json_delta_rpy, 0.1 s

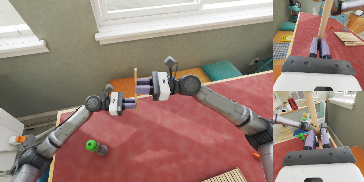R 472 -8 324, 0 100 -1, 100 0 -2, 20. L 469 12 189, 0 -100 0, -100 0 2, 11. Base. Head 0 58. Camera 229 0 674, 54 0 -84, 0 -100 0

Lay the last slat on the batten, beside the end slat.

{"right": {"position": {"x": 0.0, "y": -4.5, "z": 0.0}, "grip": 0.31}, "left": {"grip": 0.00}}
